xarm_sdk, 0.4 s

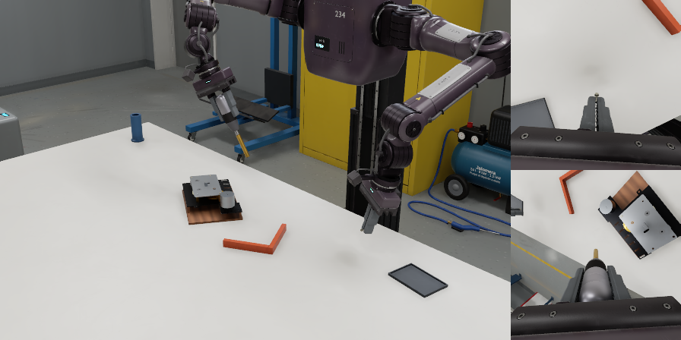R 472 -67 261, -18 41 -90, 34 -83 -44, 35. L 426 412 82, 10 -22 -97, -42 -90 16, 2. Base. Camera 1534 1290 842, -60 -70 -40, -76 65 -1
right.set_servo_cartesian([471.7, -66.7, 261.1, -153.6, 0.7, 22.5])
right.set_gripper_position(267)
left.set_servo_cartesian([426.3, 412.1, 81.7, 170.8, -10.1, -23.3])
left.set_gripper_position(14)
base.move(0.0, 0.0, 0.0)

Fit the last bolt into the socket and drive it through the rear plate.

right.set_servo_cartesian([471.6, -67.5, 261.7, -153.6, 0.7, 22.4])
right.set_gripper_position(0)
left.set_servo_cartesian([428.5, 320.1, 85.9, 167.1, -20.1, -31.3])
left.set_gripper_position(0)
base.move(0.0, -0.1, 0.0)
